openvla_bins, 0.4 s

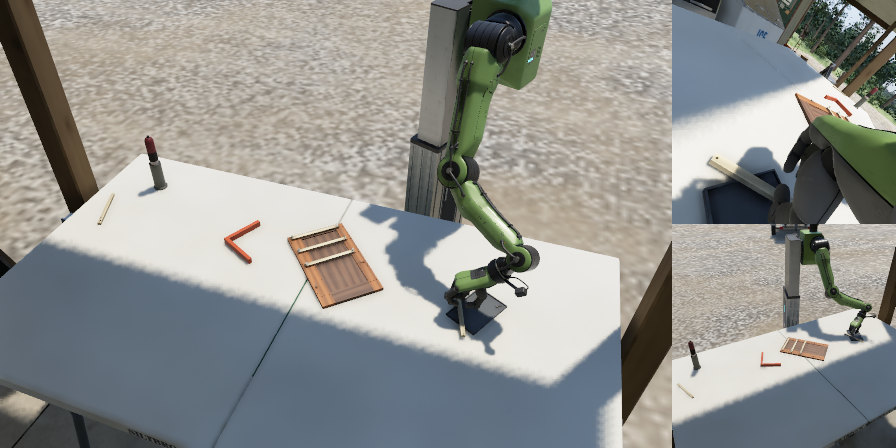R 338 222 1525, -12 74 67, -99 -17 1, 8, tips 18 31 107, 18 63 108, 6 44 74, -10 40 66. Base. Camera 1197, -1 -76 -65

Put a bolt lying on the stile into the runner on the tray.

130 129 126 133 125 124 18 128 128 128 128 127 128 128 128 128 128 128 128 128 128 128
